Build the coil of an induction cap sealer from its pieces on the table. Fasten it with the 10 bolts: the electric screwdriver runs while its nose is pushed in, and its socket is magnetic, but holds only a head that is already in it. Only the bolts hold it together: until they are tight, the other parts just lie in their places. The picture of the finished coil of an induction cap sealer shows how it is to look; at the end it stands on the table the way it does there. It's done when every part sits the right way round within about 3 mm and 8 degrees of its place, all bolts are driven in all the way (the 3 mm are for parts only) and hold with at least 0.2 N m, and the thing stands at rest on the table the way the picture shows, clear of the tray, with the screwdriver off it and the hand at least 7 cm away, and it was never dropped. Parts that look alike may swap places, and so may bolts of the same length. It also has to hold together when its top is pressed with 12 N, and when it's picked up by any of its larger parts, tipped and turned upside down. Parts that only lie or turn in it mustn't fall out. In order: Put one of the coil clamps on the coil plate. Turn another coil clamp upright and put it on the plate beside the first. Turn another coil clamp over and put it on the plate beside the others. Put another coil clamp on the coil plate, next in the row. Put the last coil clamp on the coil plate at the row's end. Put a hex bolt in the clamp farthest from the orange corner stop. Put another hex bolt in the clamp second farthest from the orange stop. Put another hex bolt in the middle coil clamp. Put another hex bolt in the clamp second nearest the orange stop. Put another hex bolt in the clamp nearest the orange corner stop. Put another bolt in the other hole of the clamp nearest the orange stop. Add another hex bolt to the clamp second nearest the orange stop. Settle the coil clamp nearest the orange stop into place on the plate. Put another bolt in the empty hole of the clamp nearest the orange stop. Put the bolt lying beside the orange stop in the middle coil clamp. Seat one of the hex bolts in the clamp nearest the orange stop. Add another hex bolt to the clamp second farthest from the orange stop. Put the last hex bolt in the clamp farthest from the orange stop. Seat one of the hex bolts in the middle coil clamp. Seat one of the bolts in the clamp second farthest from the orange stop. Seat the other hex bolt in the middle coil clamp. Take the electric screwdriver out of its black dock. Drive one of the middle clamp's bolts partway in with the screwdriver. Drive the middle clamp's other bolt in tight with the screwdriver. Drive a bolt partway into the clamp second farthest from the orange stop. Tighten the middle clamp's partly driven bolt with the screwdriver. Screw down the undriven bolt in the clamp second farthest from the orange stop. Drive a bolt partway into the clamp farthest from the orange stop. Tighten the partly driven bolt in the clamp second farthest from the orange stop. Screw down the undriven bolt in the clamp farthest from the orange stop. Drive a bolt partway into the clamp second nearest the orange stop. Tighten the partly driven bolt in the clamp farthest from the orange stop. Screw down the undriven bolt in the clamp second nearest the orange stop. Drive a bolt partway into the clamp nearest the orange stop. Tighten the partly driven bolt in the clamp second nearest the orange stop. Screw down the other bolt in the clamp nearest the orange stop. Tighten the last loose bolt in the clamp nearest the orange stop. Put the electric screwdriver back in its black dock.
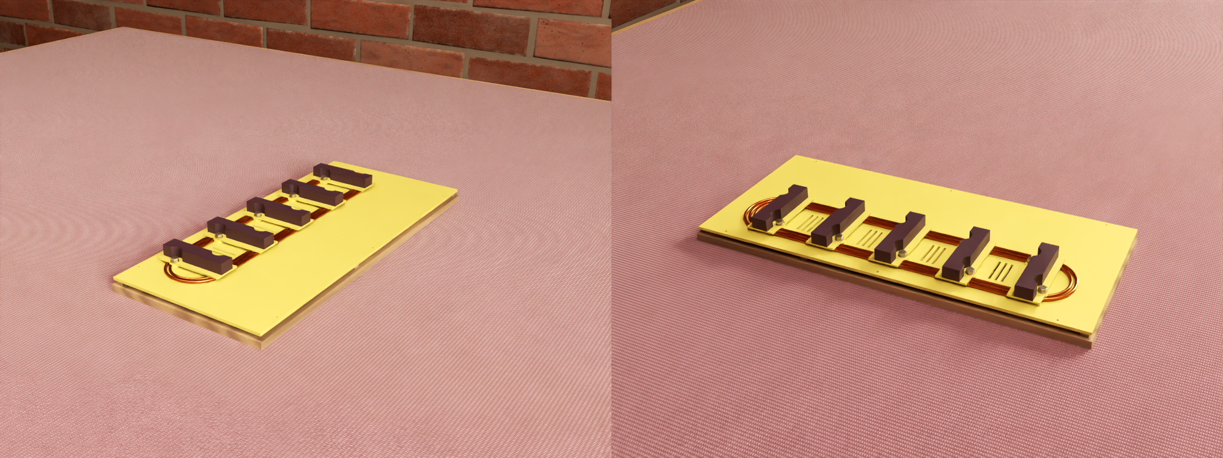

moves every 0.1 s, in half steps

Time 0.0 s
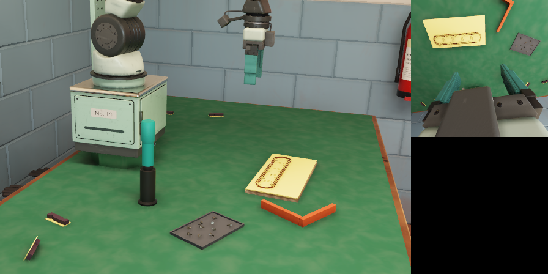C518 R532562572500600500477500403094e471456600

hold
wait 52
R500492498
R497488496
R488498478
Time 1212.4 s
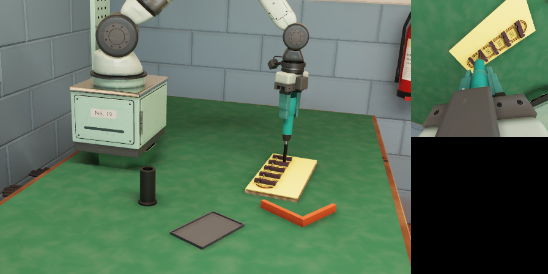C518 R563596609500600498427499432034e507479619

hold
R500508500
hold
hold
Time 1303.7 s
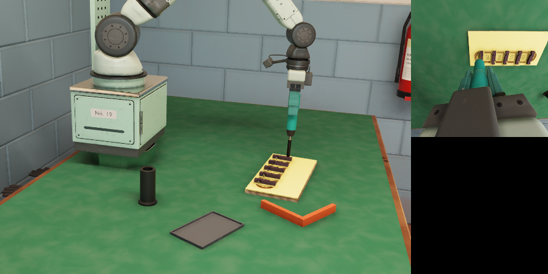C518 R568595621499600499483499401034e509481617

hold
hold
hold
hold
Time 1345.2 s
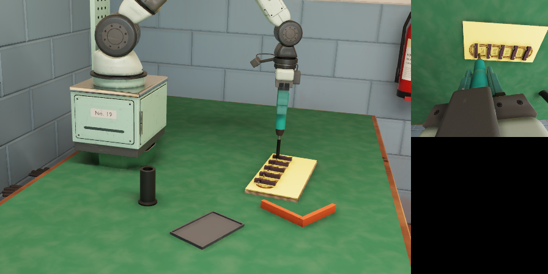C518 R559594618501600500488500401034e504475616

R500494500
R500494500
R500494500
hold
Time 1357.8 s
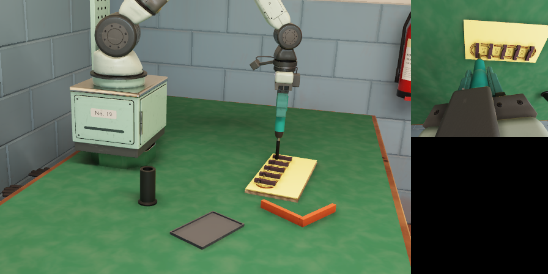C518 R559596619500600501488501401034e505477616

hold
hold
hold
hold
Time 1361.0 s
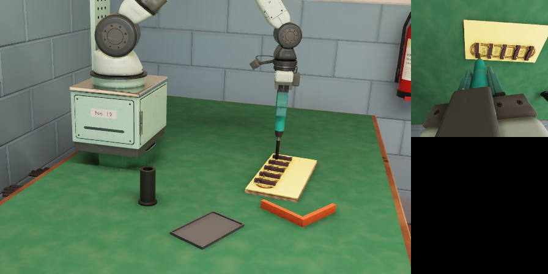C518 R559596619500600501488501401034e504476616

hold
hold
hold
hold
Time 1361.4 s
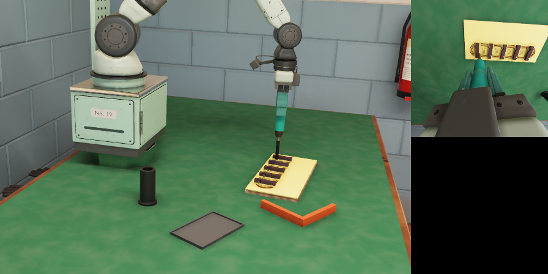C518 R559596619500600501488501401034e504476616

hold
hold
hold
hold
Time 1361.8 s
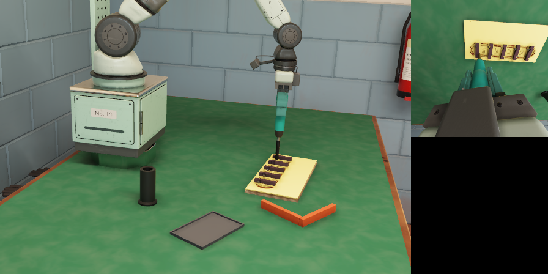C518 R559596619500600501488501401034e504476616

hold
hold
hold
hold
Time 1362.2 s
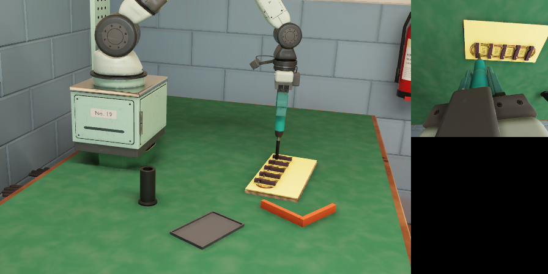C518 R559596619500600501488501401034e504476616

hold
hold
hold
hold
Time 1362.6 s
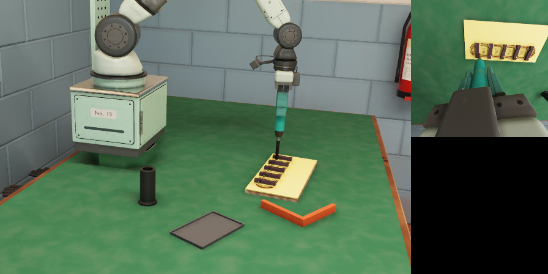C518 R559596619500600501488501401034e504476616

hold
hold
hold
hold
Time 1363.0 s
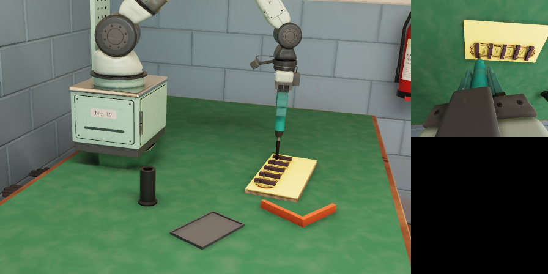C518 R559596619500600501488501401034e504476616

R498502500
R498502498
R497502496504500497500
R496502491506500497500
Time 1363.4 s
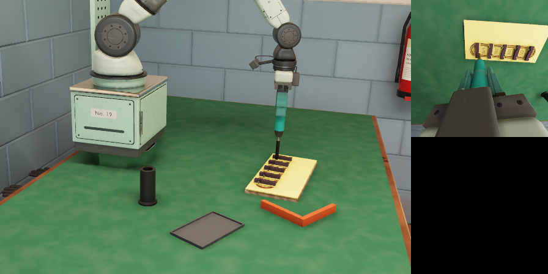C518 R559596619501600502488502401034e504476615

R495502487507500497500
R493504483511500496500
R492504481513500495500
R492504479513500494500
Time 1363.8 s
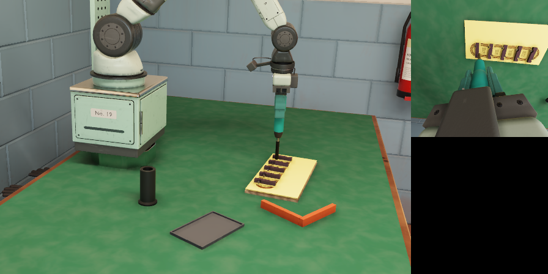C518 R557596615505599511489512401034e503475606

R490504479513500494500
R490506478515502495500
R492506477513502495500
R492506477513500495500
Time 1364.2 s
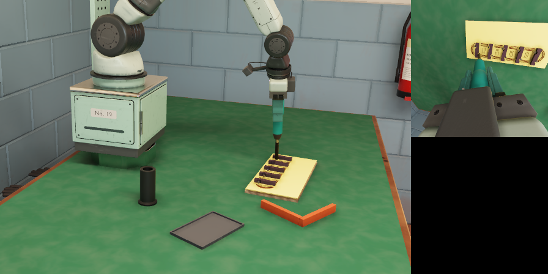C518 R556597611510597524489525404034e500475593

R490508479513500495500
R490508478513500495500
R490506479511500496500
R492506481511500496500
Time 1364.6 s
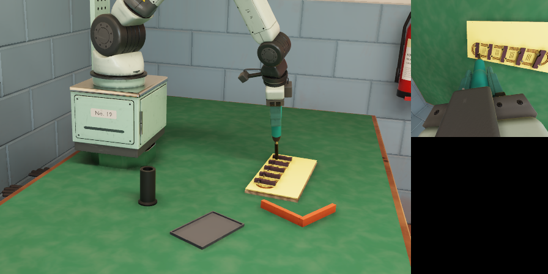C518 R554598606515592536490537408034e497479579

R495504485509500496500
R496502489506500499500
R499500492504500499500
R499500494504500497500
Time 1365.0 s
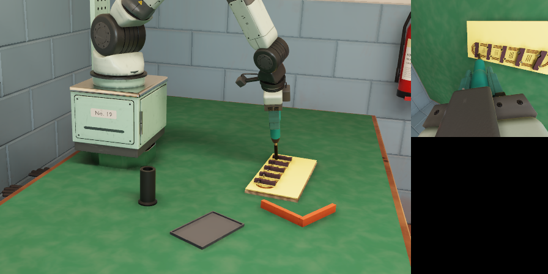C518 R553599604516590541491543410034e495481572

R499496496
R497492496502500500500
R499486494
R499480492
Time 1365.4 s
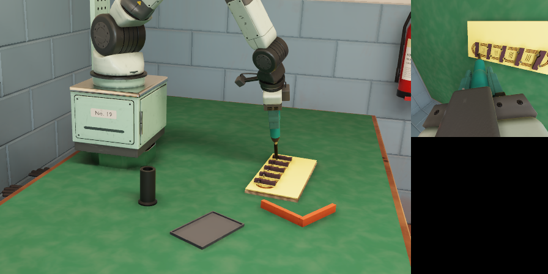C518 R553598603517589542491544411034e493481571

R499474486495504505500
R500466478488512510500
R503468473484516513500
R505476473483520515500
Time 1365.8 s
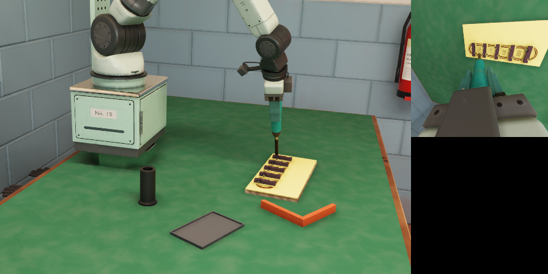C518 R553592598514593534482536409034e492475579

R509484472481522516500
R509488470478522514500
R508492468480524512500
R508494468480524512500
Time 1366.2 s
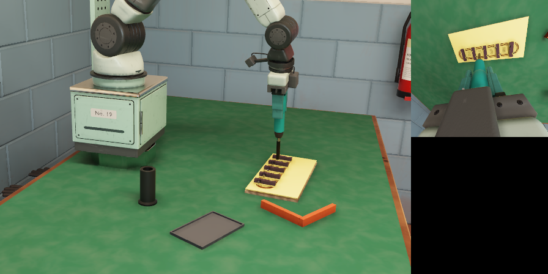C518 R554589592508598518463520409034e495472590

R508496468480524512500
R506500468479526510500
R506504466483522507500
R504510469489516504500
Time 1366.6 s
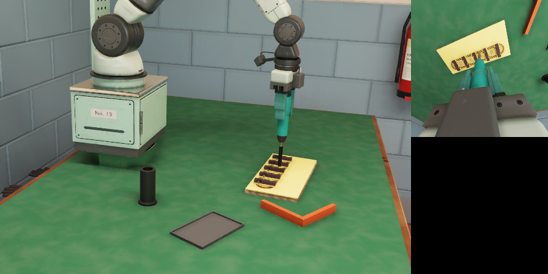C518 R556589585502600503446503416034e499473598

R502512477494510501500
R500512488
R499508496498500500500
hold
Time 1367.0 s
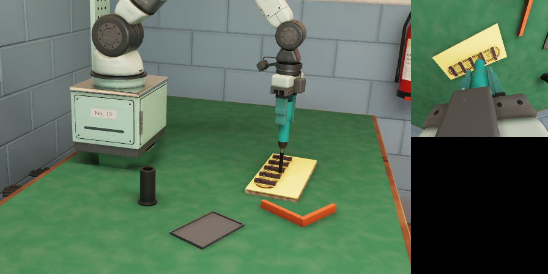C518 R556592581501600500443500418034e501475598

hold
hold
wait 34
R500494500
R498488500
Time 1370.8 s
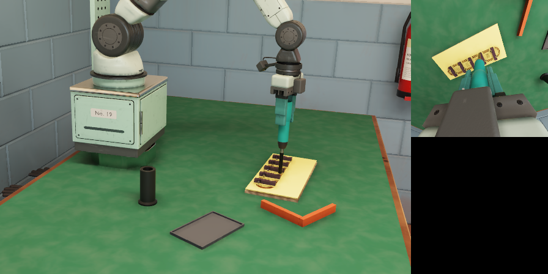C518 R556592582501600499443500418034e501475599

R487488498500498500500
R468492494500496502500
R460498491500494502500
R466502492
